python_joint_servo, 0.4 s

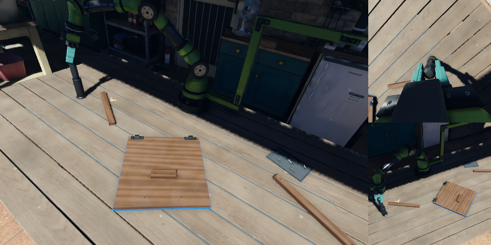R joints 47 39 -23 65 7 74 -61, 326 -490 205, 30 -19 -94, -53 -85 0, 29. Camera 792 431 593, -67 -40 -62, -57 82 8
arm.servo_j([0.817, 0.676, -0.400, 1.132, 0.118, 1.287, -1.059])
arm.gripper.move(0.029)

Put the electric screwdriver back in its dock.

arm.servo_j([0.815, 0.677, -0.401, 1.133, 0.119, 1.284, -1.057])
arm.gripper.move(0.050)
